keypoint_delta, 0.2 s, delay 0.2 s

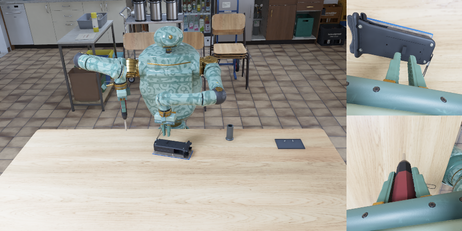R -298 808 1560, 1 100 0, -22 0 98, 30. L -75 956 1526, 0 100 -1, -95 1 30, 16. Base. Camera 1078, -2 48 87, 100 4 0

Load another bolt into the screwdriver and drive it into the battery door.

R500499500494500529507500471 L500500500501500500501500500 B501549501
